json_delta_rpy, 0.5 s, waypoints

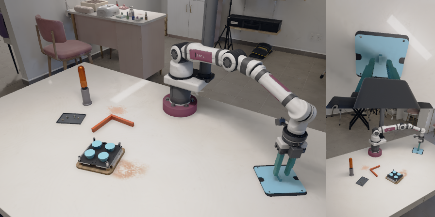R 224 523 801, 0 0 -100, 58 -81 0, 28. Camera 973 529 1455, -71 -46 -53, -54 84 0

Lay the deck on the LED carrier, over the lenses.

{"arm": {"position": {"x": -1.4, "y": -1.3, "z": -22.4}, "grip": 0.27}}
